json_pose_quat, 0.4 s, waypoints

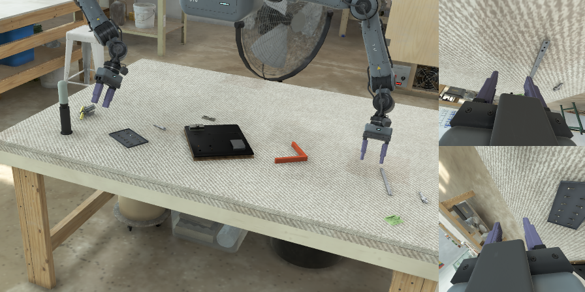R 472 -259 933, 57 -2 -82, -80 25 -55, 47. L 192 729 831, 47 4 -88, -15 99 -4, 58. Base. Camera 1907 848 1663, -82 -35 -45, -42 91 6
{"right": {"position": [0.472, -0.259, 0.933], "rotation": [0.227, -0.584, 0.756, -0.190], "gripper": 0.047}, "left": {"position": [0.192, 0.729, 0.831], "rotation": [0.241, -0.077, 0.967, 0.000], "gripper": 0.058}, "base": [0.000, 0.000, 0.000]}

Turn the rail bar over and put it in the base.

{"right": {"position": [0.472, -0.260, 0.933]}, "left": {"position": [0.161, 0.795, 0.817], "rotation": [0.137, -0.145, 0.980, 0.020]}}
